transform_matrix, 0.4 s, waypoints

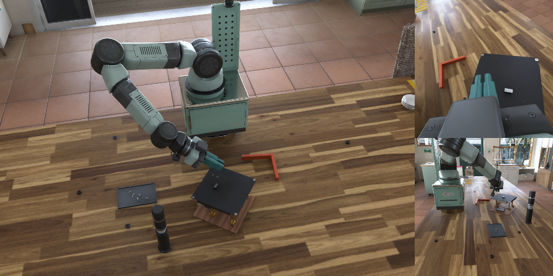R 365 -49 178, 25 78 -57, 95 -30 1, 6. Camera 1272 -223 1213, -71 11 -70, 18 98 -3
matrix: 0.165 0.953 0.252 0.365 0.543 -0.301 0.784 -0.049 0.823 0.008 -0.567 0.178; gripper: 0.006

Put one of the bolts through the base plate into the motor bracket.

matrix: 0.088 0.953 0.290 0.362 0.286 -0.303 0.909 -0.055 0.954 0.003 -0.300 0.164; gripper: 0.000
